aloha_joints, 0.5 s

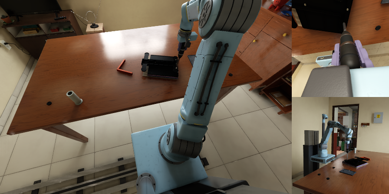R joints 26 27 8 88 -26 77 -39, 556 -186 214, 1 0 -100, 0 -100 0, 33. Torso joints 411. Base. Camera 8 168 624, 52 -13 -84, -24 -97 0
[0.455, 0.473, 0.143, 1.531, -0.450, 1.339, -0.674, 0.46, 0.411, 0.000, 0.000, 0.000]

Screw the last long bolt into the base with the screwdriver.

[0.454, 0.479, 0.142, 1.537, -0.447, 1.324, -0.667, 0.00, 0.411, 0.000, 0.000, 0.000]
